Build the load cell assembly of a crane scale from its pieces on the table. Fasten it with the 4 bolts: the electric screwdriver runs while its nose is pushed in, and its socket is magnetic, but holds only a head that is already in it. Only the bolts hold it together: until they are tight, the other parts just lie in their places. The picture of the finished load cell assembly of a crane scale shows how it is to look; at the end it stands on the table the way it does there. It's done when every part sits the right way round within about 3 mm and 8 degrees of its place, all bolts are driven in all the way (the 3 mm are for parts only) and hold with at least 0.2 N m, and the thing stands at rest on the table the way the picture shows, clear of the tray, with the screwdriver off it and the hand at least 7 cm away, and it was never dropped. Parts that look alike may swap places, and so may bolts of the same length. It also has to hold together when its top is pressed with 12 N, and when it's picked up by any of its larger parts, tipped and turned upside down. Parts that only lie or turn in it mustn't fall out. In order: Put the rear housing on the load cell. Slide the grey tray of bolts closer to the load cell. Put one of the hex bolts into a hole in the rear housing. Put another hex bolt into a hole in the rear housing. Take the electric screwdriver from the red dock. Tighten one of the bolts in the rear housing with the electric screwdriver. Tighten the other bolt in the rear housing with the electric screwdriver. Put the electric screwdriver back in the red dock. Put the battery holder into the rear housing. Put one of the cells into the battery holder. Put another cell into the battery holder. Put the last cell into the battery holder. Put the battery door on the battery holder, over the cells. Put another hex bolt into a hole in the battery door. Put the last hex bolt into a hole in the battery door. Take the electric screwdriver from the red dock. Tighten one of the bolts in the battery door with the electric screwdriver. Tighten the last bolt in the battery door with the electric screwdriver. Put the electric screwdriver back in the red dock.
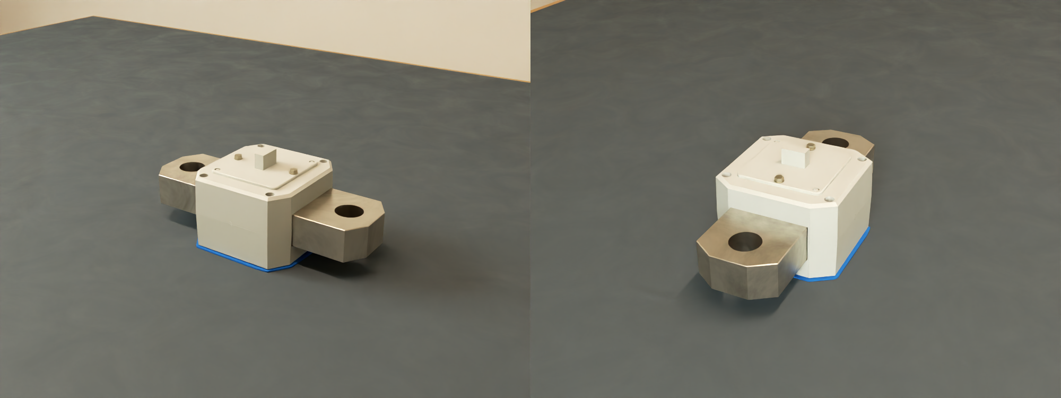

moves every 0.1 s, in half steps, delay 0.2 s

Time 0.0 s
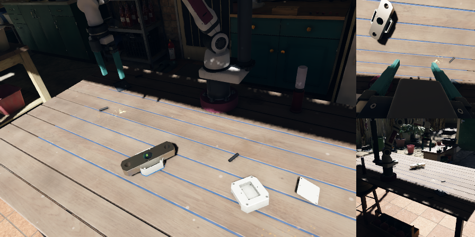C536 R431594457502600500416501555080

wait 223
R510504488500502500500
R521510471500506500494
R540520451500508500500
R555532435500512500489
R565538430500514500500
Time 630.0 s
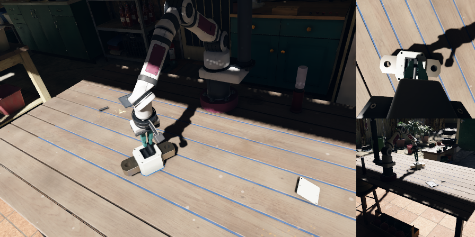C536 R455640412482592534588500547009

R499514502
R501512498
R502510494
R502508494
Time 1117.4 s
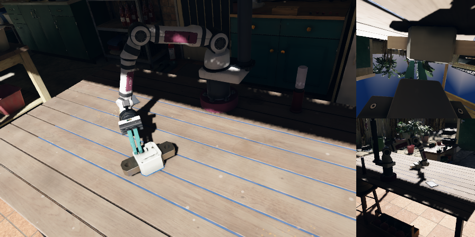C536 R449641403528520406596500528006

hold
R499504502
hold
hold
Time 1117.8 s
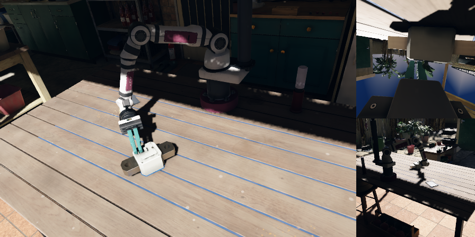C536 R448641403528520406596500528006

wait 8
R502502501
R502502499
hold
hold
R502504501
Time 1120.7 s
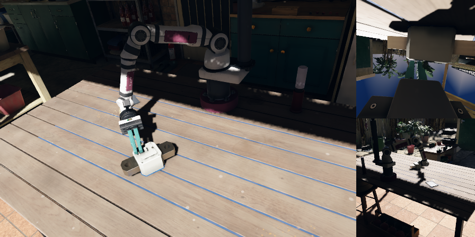C536 R449641403528521406596500528006

hold
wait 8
R498502501
R496502501
hold
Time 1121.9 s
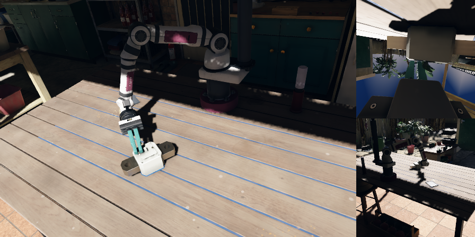C536 R449641403528520406596500528006

hold
R500504500
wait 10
R499502502
hold
hold
hold
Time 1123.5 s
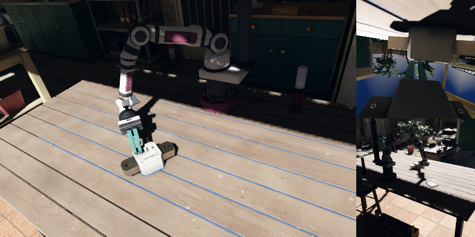C536 R448641403528520406596500528006

hold
R500500500
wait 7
R500502500
R500504500
R500504500
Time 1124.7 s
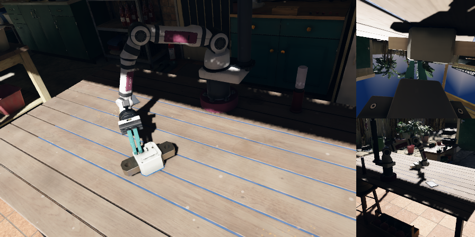C536 R448641403528521406596500528006

R500504500
R500504500
R500504500
R499504502
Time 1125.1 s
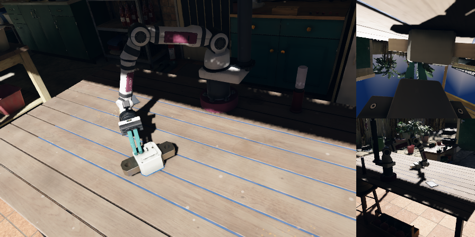C536 R448642403528521406596500528006

hold
hold
R502502501
hold
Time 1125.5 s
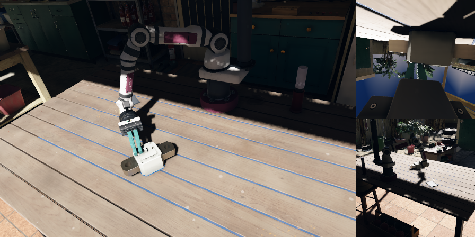C536 R448642403528521406596500528006

hold
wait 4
R502502501500500500507
hold
hold
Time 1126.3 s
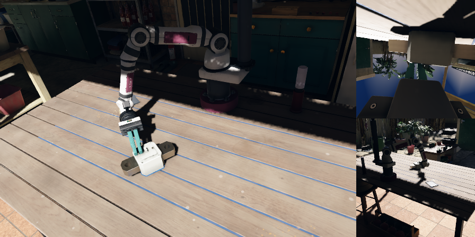C536 R448642403528521406596500528006

hold
R500502500502498501505
R498498508
R492494519500500500504
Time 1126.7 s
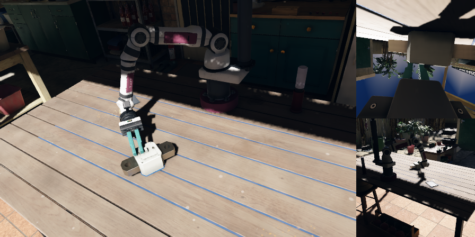C536 R448643403528520406596500528018

R491488524
R493488525
R497490518
hold
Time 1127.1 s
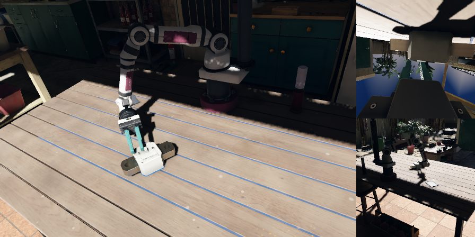C536 R447641407528521406596500528022

R499498502
hold
hold
hold
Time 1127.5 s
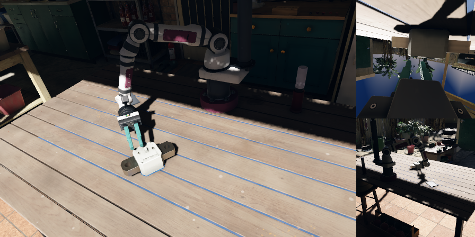C536 R447640409528521406596500528022

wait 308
R500496500
R500478500502498501500
R502460501504496501503
R506458500510486503500
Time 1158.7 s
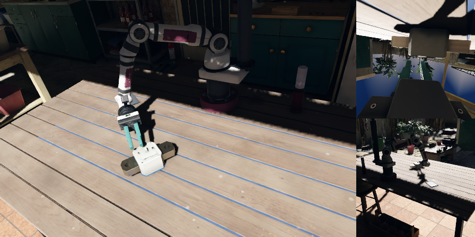C536 R447638409528521406596500529022

R509470498515476507495
R509486498521472508500
R510496501520470510493
R510502501520470510500
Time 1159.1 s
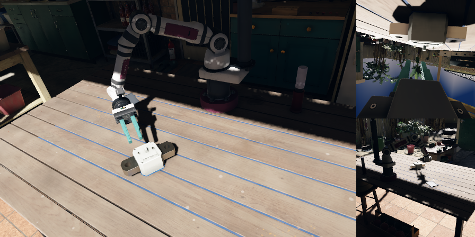C536 R448632409540532414591500542019

R510506501519470512500
R510506501519470514500
R510506501518470516497
R510506501518470516507
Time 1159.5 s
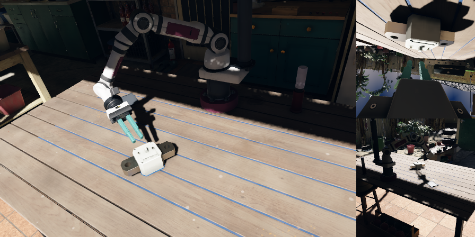C536 R450633409554547430579500561018

R508506500516470515500
R506506502516470517500
R506504502515470519497
R506504502513470519507
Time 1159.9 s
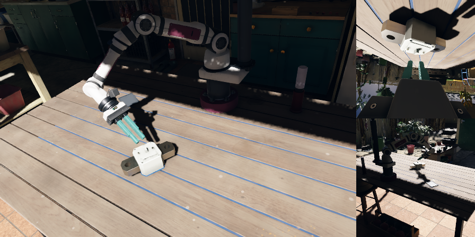C536 R452634409561561450564500577015

R506502502511470518500
R506504500511470520500
R504504499510470522500
R504502499510470522500
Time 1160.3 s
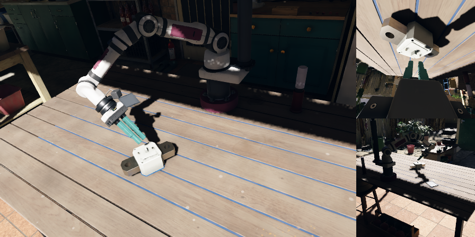C536 R454635409560574469545500589012

R502502501508470521497
R502502501506472523506
R502502501506470523500
R502502501506470523500
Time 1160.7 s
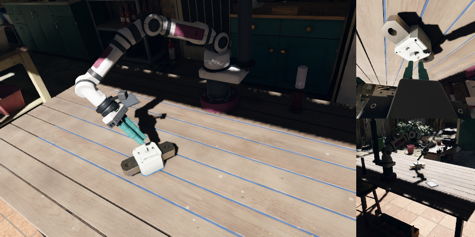C536 R454636409552584486525501597010

R501502498504470522500
R499502498501470523500
R499502496499470523500
R499502496499470523500
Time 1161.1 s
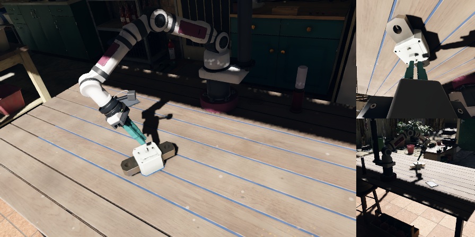C536 R455636409539592498503501600008

R501502496499470525503
R501502496497470524503
R501500496496472522497
R499500496494470521496
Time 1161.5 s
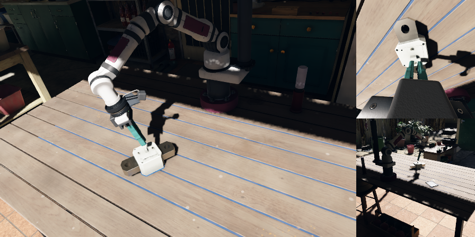C536 R455637409523597504481501598011

R499500496494470521500
R499504496494474519500
R501508496493478517497
R501512496495484511500
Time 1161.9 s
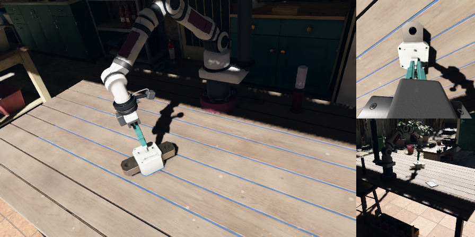C536 R455637408507600502461501592004

R501514498496492507500
R501512498499496504500
hold
hold
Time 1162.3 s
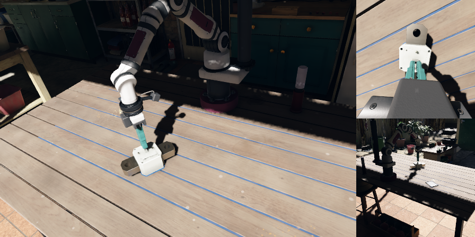C536 R455640407501600499454501589004

hold
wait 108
R500502500
R501508498
R501510498
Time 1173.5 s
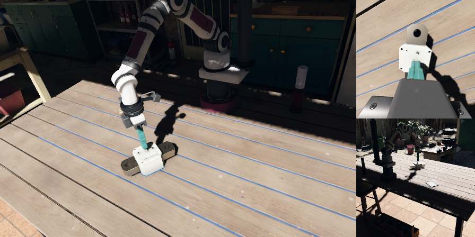C536 R455640407501600500454501589000

R500508500
R500506500
R498504499
R498504499
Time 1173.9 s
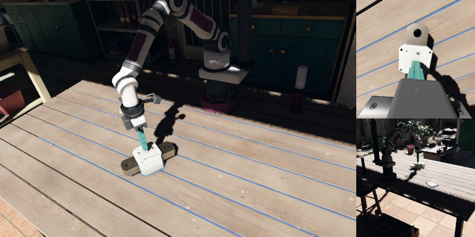C536 R455642407501600500454501589000

hold
R500504500
hold
hold
